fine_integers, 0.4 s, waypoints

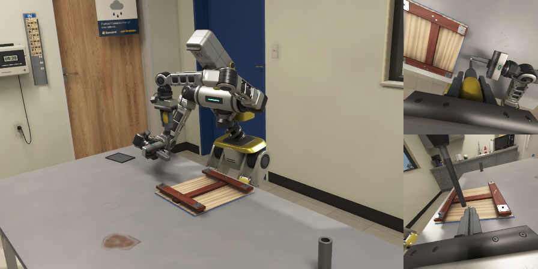R 439 -10 874, 0 97 -23, 100 -1 0, 2. L 430 0 1037, 1 0 -100, 0 -100 0, 34. Base. Camera 1623 1410 1529, -68 -68 -29, -70 72 -5
43943,-989,87356,-13858,-13736,-10890,162,43039,20,103658,-31379,-6,-92,3411,0,0,0

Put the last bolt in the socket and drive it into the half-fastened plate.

43907,-968,87354,-13857,-13737,-10892,0,43959,79,103690,-31380,-6,-99,2,0,0,0
